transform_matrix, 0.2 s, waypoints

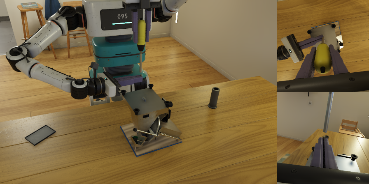R 399 3 272, -22 97 -10, 97 22 0, 2. L 396 12 445, 1 0 -100, -1 100 0, 34. Base. Camera 1229 -258 753, -81 25 -53, 30 96 0
right matrix: -0.020 0.975 -0.223 0.399 0.094 0.224 0.970 0.003 0.995 -0.002 -0.096 0.272; gripper: 0.002
left matrix: -1.000 -0.014 0.005 0.396 -0.014 1.000 -0.002 0.012 -0.005 -0.002 -1.000 0.445; gripper: 0.034
base: 0.000 0.000 0.000

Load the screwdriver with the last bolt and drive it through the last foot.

right matrix: -0.020 0.975 -0.223 0.398 0.094 0.224 0.970 0.003 0.995 -0.002 -0.096 0.272; gripper: 0.000
left matrix: -1.000 -0.018 -0.005 0.396 -0.018 1.000 0.003 0.011 0.005 0.003 -1.000 0.436; gripper: 0.024
